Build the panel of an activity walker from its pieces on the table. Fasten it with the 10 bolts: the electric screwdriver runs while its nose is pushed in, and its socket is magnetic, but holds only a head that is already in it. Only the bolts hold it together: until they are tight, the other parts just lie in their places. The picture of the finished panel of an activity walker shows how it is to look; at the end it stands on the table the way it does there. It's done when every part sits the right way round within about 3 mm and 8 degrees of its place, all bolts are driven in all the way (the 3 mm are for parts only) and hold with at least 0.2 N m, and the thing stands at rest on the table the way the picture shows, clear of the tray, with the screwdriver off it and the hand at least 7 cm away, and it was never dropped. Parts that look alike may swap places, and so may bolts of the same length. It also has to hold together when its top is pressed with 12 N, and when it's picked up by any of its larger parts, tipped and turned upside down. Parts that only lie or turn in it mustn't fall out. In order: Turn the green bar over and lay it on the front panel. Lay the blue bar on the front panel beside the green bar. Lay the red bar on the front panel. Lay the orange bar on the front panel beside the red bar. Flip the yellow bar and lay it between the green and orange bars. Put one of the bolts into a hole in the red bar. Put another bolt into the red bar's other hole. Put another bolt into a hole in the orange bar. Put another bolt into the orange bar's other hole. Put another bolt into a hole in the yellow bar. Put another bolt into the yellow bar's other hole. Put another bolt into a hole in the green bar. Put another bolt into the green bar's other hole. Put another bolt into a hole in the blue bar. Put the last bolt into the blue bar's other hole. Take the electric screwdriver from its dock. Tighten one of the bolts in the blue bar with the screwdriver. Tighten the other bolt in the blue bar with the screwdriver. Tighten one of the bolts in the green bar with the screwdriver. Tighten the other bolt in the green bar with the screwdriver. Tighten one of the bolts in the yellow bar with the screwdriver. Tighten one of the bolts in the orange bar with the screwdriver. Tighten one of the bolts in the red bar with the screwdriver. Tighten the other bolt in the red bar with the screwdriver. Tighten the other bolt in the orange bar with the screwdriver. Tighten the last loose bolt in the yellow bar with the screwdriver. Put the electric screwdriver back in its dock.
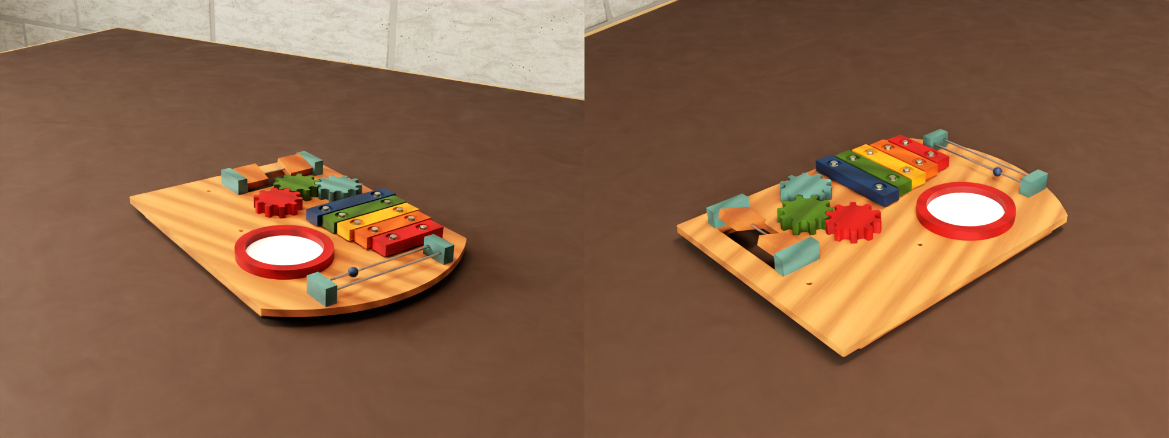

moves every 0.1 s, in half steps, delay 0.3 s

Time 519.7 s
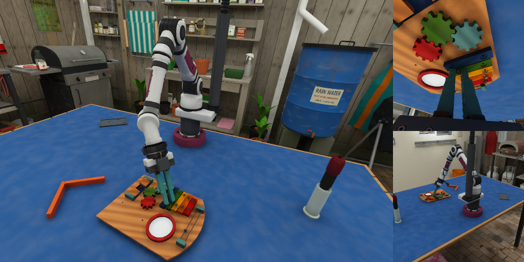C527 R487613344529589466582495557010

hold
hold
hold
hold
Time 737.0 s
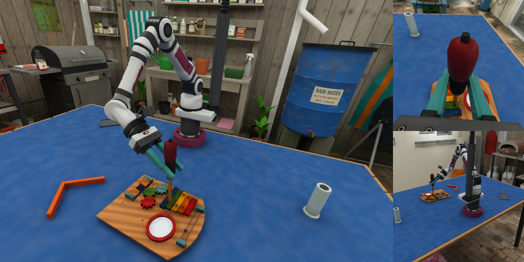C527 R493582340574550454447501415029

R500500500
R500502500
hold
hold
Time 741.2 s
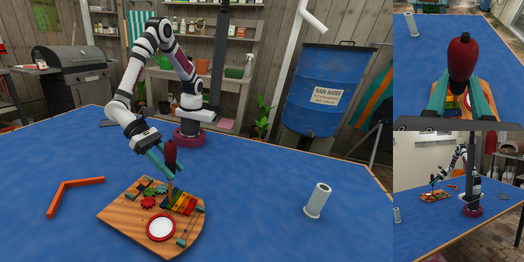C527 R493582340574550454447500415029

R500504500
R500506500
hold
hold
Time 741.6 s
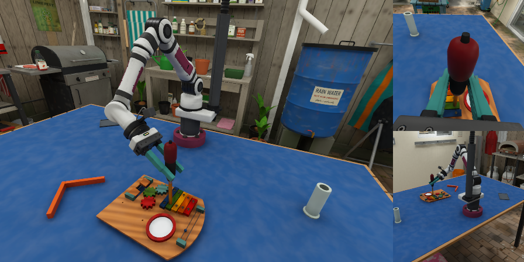C527 R493583340574550454447501415029

hold
hold
R500506500
hold
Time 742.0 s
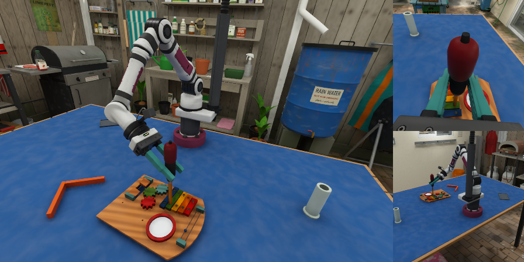C527 R493583340574550454447501415029

hold
hold
hold
hold
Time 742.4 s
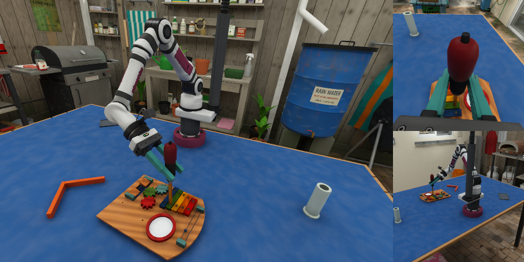C527 R493583340574550454447501415029

hold
R500506502
hold
hold
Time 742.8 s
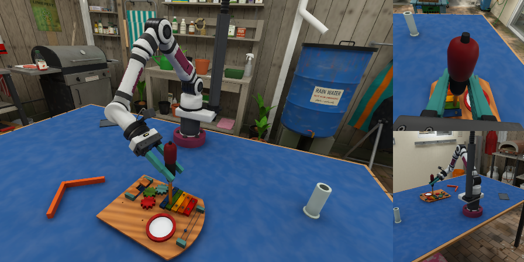C527 R493583340574550454447501415029

hold
hold
R502506500
hold
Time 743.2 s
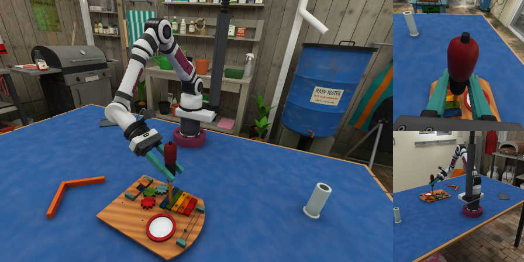C527 R493584340574550454447501415029

hold
hold
R500506500
hold
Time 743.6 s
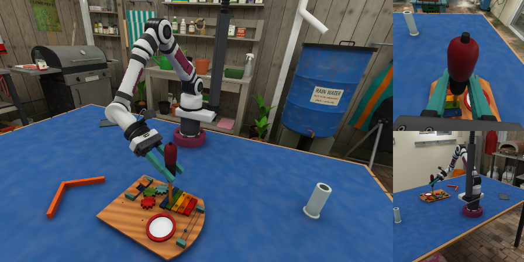C527 R493584340574550454447501415029

hold
hold
hold
R500506502
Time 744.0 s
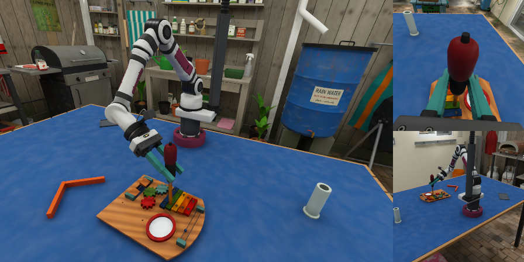C527 R493584340574550454447501415029

hold
R500506500
hold
hold
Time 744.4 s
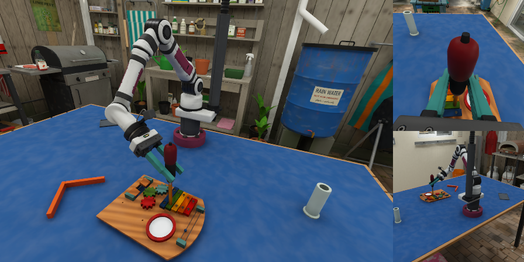C527 R493584340574550454447501415029

hold
R500506500
hold
hold
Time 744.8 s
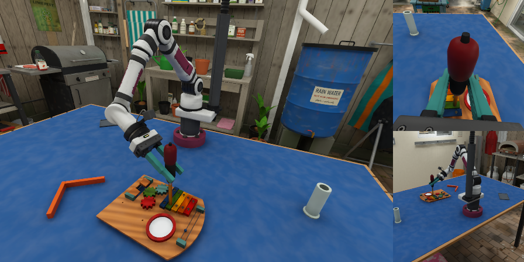C527 R493584340574550454447501415029

R500506502
hold
hold
R500506500
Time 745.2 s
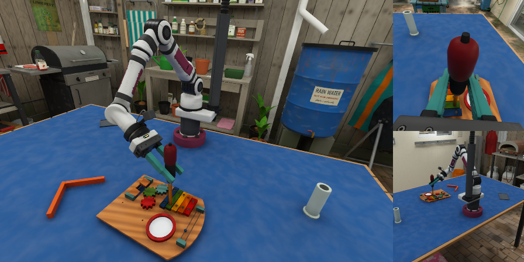C527 R493585340574550454447501415029

hold
hold
hold
hold
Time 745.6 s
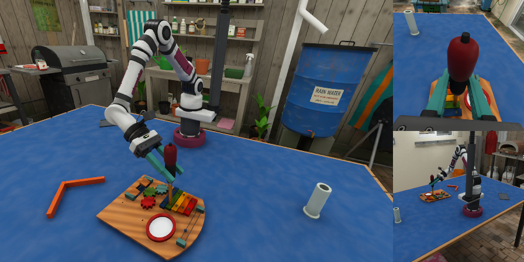C527 R493585340574550454447501415029

hold
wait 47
R500502500
R502500502498500502500
R507500507495500507500
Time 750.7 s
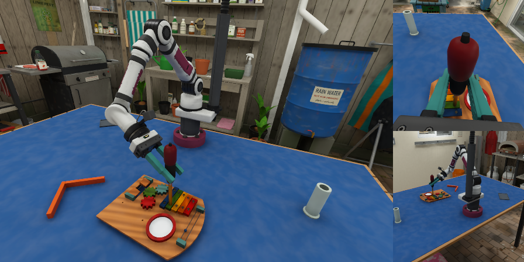C527 R493585340574550454447501415029

R514502512489500512500
R521504517484500516500
R525506521481498521500
R528508525481498523500
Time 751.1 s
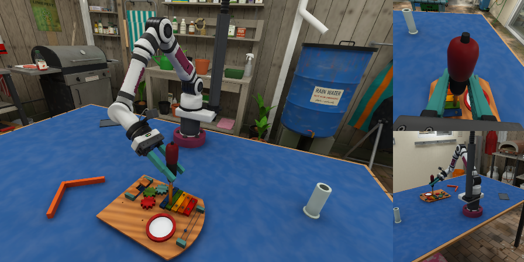C527 R494584341572551452446496416029

R526510527481498521500
R524512525482496519500
R521510521488496518500
R514506516495498511500
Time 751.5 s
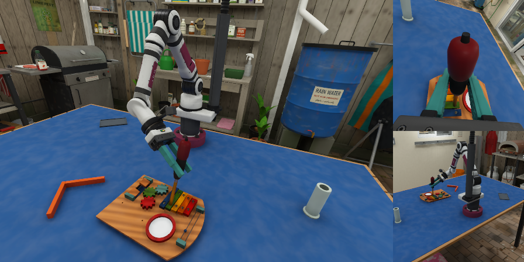C527 R499585346562553443448473419029

R507502509
R505494505502500500500
R500484498507500493500
R489472481516500482500
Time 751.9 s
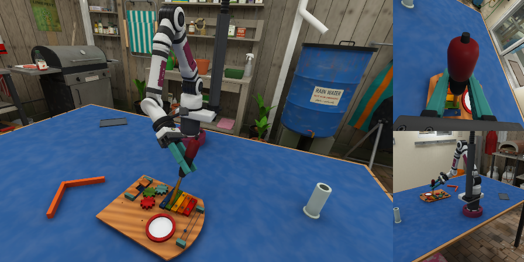C527 R502587349557554438453459422029

R483466466525498472500
R480472454534498467500
R481482452534500467500
R487494465523502475500
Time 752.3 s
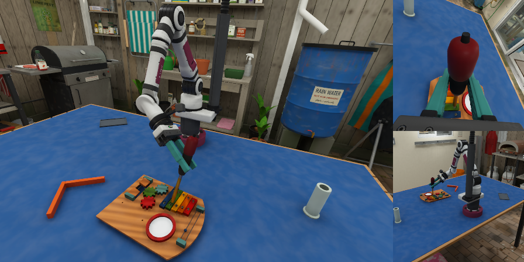C527 R501583347562554443450471418029

R494500483512504486500
R497500492
hold
hold
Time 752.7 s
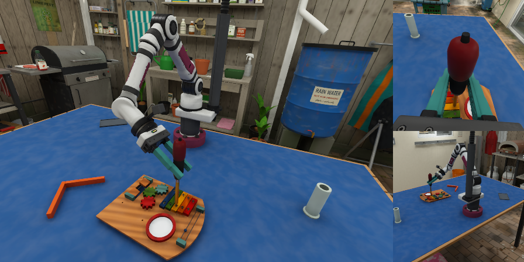C527 R498580338573551455448499415029

hold
hold
hold
hold
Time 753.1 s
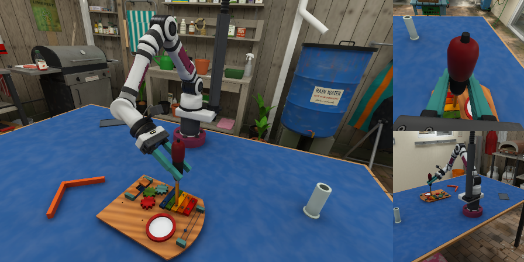C527 R498580338573550454447501415029

hold
hold
hold
hold
